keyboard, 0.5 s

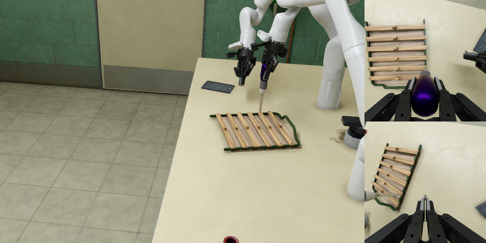R 296 778 1822, -13 80 -58, -47 47 75, 2. L 366 677 1674, -20 98 -2, -11 0 99, 36. Camera 884, 1 48 88, 100 -3 0

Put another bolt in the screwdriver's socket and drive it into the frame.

R> d7 r4 s15 k1 q16 j12 x2 L> x36
